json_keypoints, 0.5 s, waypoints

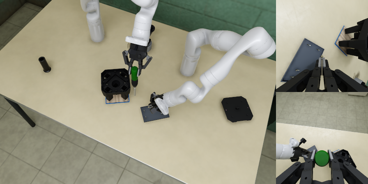R 444 148 1124, 52 7 -85, 14 -99 0, 31. L 432 245 851, 1 -56 -83, -34 -78 52, 2. Camera 1017 433 1987, -47 -22 -85, -43 90 1
{"right": {"points": [380.8, 139.0, 1226.3, 440.1, 172.9, 1124.5, 447.0, 122.8, 1124.4]}, "left": {"points": [430.7, 312.1, 950.1, 427.9, 236.5, 856.4, 435.3, 253.5, 845.0]}}

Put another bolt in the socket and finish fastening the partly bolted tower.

{"right": {"points": [380.8, 138.0, 1227.9, 442.0, 157.2, 1126.0, 444.8, 137.4, 1125.9]}, "left": {"points": [437.9, 321.5, 933.7, 430.6, 221.7, 866.7, 445.8, 229.5, 856.3]}}
